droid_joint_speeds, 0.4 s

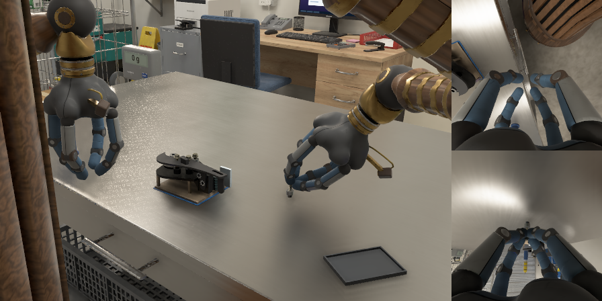R joints 94 62 -108 102 95 -63 -119, 545 -391 46, 17 59 -79, -58 71 41, 8, tips 0 -10 179, 10 2 179, 1 17 178, -17 -2 178. L joints 40 41 -97 131 46 -115 82, 404 15 108, 0 0 -100, -100 3 0, 29, tips 0 24 179, 24 0 179, 0 -24 179, -23 1 179. Torso joints 365. Base. Camera -404 -375 488, 92 14 -37, 15 -99 1

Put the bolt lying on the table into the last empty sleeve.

[0.00, -0.02, -0.01, -0.03, -0.01, 0.00, -0.02, 1.00, 0.000, 0.000, 0.000, 0.000, 0.000, 0.000, 0.000, 0.000, 0.000, 0.000, 0.000, 0.000, 0.00, 0.00, 0.00, 0.00, 0.00, 0.00, 0.00, 0.86, 0.000, 0.000, 0.000, 0.000, 0.000, 0.000, 0.000, 0.000, 0.000, 0.000, 0.000, 0.000, 0.000, 0.000, 0.000, 0.000]
